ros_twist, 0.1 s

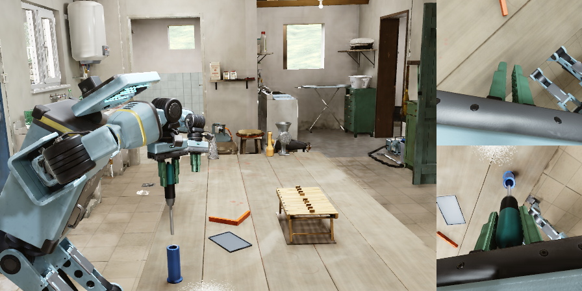R 438 -315 1075, 0 -1 -100, -75 -66 1, 31. L 470 254 959, 0 -34 -94, -77 -60 22, 10. Base. Camera 611 -1485 1416, -2 98 -20, 100 2 -3

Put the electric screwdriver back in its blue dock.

right_twist: {linear: {x: 0.003, y: -0.005, z: -0.030}, angular: {x: 0.00, y: 0.00, z: 0.00}}
right_gripper: {position: 0.000}
left_twist: {linear: {x: 0.000, y: 0.000, z: 0.000}, angular: {x: 0.00, y: 0.00, z: 0.00}}
left_gripper: {position: 0.010}
cmd_vel: {linear: {x: 0.000, y: 0.000}, angular: {z: 0.00}}
